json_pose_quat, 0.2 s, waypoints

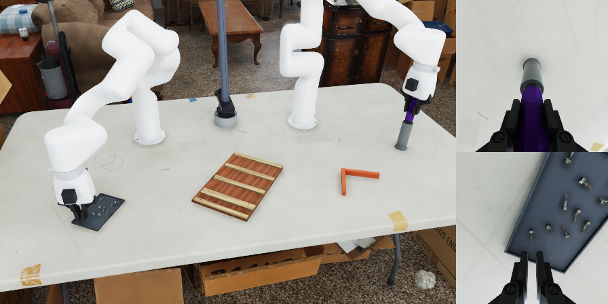R 529 -540 46, 0 0 -100, 12 99 0, 10. L 322 647 180, 0 0 -100, 94 35 0, 27. Camera 1471 -266 861, -81 15 -56, 18 98 0
{"right": {"position": [0.529, -0.540, 0.046], "rotation": [0.001, 0.059, 0.998, 0.000], "gripper": 0.010}, "left": {"position": [0.322, 0.647, 0.180], "rotation": [0.001, 0.570, 0.822, 0.000], "gripper": 0.027}}

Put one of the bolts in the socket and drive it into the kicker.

{"left": {"position": [0.321, 0.647, 0.180], "gripper": 0.002}}
